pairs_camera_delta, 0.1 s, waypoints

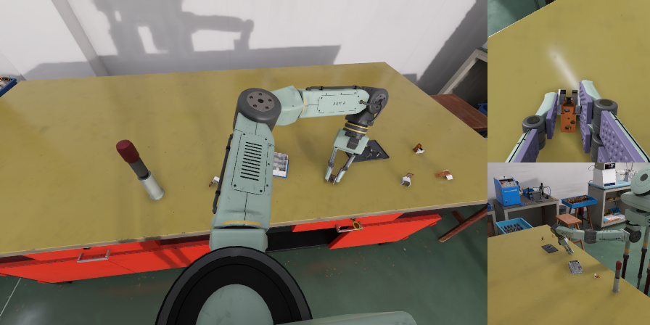R 301 40 642, -23 90 37, -89 -35 29, 21. Base. Camera 550, 0 -63 -77

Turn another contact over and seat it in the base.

position x=+0 y=-15 z=-20 grip=-10
